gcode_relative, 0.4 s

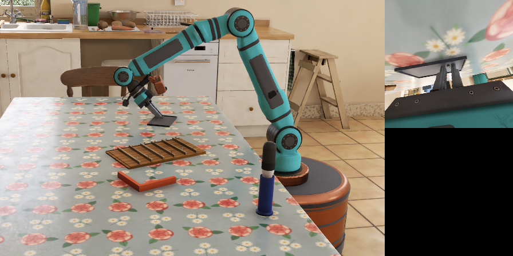R 612 -271 779, -46 51 -72, -74 -67 0, 12. Base. Camera 1954 1412 1395, -65 -70 -30, -74 67 3

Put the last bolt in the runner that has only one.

G91 G1 X0.0 Y0.0 Z0.0 A-0.2 B-0.2 C0.0 S9.2
